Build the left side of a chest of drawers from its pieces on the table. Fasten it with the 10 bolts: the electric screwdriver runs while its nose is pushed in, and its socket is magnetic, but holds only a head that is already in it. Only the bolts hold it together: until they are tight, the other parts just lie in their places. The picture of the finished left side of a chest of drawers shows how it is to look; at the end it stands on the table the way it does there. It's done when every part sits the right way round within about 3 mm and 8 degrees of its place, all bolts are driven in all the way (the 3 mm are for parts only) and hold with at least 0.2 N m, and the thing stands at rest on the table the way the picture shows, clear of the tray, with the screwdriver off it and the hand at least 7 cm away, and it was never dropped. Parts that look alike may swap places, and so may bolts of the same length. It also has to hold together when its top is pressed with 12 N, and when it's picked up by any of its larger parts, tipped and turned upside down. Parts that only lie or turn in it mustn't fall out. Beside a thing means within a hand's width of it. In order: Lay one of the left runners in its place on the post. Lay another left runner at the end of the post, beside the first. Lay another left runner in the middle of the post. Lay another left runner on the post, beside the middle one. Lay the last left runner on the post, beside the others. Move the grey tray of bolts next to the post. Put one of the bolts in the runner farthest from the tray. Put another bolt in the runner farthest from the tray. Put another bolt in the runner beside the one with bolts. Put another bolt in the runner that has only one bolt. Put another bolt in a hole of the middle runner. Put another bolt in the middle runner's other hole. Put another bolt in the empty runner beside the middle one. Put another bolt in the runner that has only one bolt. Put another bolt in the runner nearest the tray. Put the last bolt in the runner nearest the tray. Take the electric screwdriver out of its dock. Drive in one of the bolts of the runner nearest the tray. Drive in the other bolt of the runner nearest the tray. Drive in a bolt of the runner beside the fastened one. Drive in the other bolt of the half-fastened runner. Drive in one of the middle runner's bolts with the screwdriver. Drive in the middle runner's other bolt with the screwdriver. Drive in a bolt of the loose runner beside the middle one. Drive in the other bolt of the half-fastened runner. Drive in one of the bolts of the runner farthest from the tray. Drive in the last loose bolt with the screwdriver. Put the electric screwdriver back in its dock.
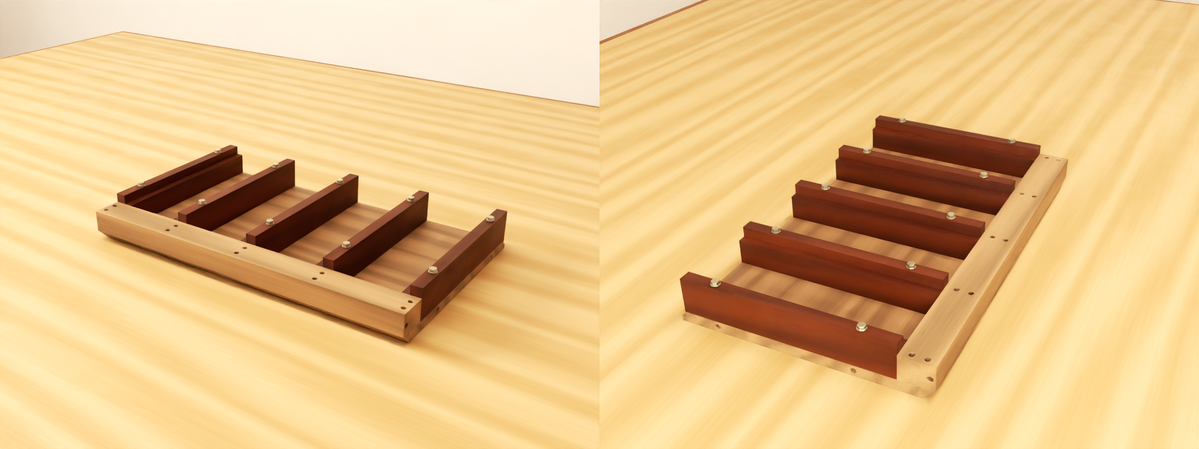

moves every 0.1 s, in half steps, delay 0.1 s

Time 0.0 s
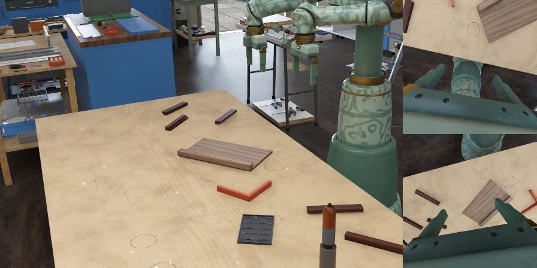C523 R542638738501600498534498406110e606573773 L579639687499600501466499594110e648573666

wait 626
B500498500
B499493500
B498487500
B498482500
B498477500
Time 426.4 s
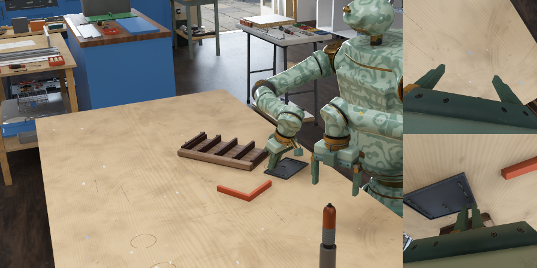C523 R547708663473593525428498431010e548657720 L582683573502600499577498436110e649634545

hold
hold
hold
R500500500
Re504508501
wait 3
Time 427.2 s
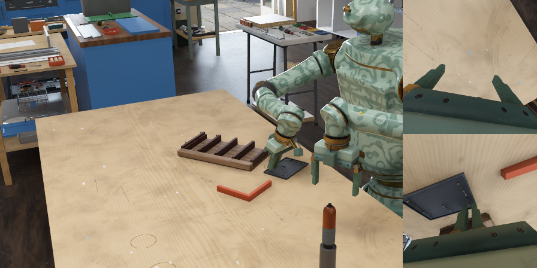C523 R547708663473593525428498431010e549658720 L582683573502600499577498436110e649634545

hold
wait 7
R501504501
R501510501501498499500
R503514503
R503512500
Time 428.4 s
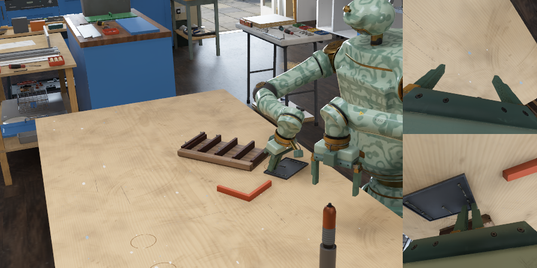C523 R547710663473593526429499430010e549660720 L582683573502600499577498436110e649634545

R503508503
hold
R504502504
R506502506
hold
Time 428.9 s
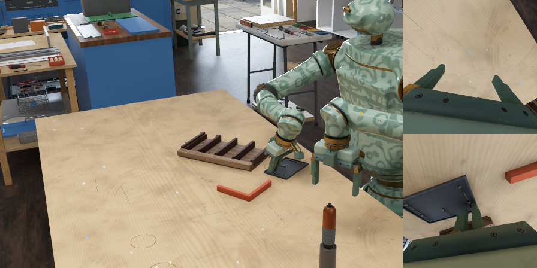C523 R548711664473593525429498430010e549661721 L582683573502600500577498436110e649634545

R504504504
R503506503
R503508503
R504508504
hold
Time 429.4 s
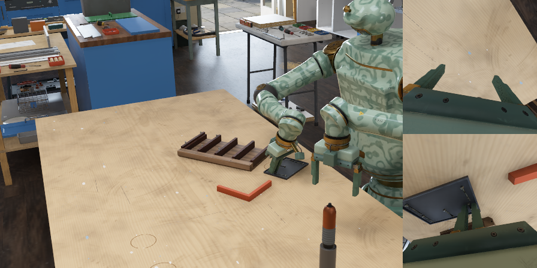C523 R548712664473593525429498430009e550661721 L582683573502600499577498436110e649634545

R501504501500500500491
hold
hold
R499504501
hold
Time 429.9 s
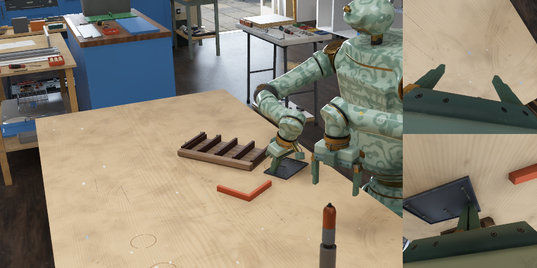C523 R548712664473593525429498430002e550661721 L582683573502600499577498436110e649634545

hold
hold
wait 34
R499498501
R499486501
R499466504499504501500
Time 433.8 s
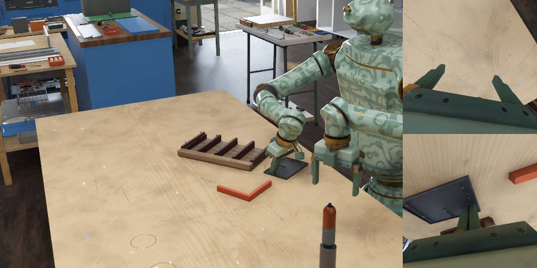C523 R548711664473593525429498430002e549660721 L582683573502600499577498436110e649634545

R494446514496514507500
R487440524493526516500
R482450533490536524500
R480464534486544528500e482434521
R480474534483546531500
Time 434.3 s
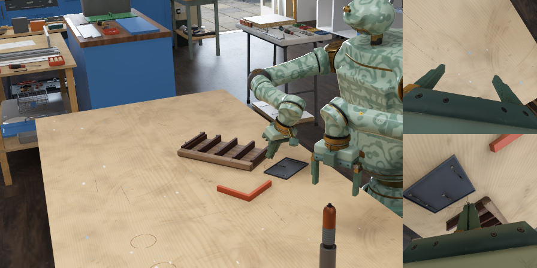C523 R544698671464590526415480451002e544644725 L582683573502600500577498436110e649634545

R483480534482544530500
R483484534480544531500
R480486534479544530500
R479488535477542531500
R479490535476542530500
